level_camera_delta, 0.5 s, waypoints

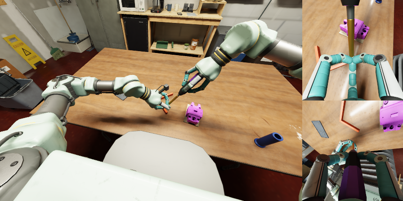R 160 322 334, -50 87 -2, 30 15 -94, 26, tips 0 -20 144, 17 12 144, -19 12 144. L 92 449 325, 74 67 6, 40 -37 -84, 0, tips 0 7 132, 6 -5 132, -6 -3 132. Base. Camera 556, 0 78 63, 100 0 0

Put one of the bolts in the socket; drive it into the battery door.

R505488498500500500486t498514493i469491480m535485475 L500500500t500488492i486510487m515508488 B500499500
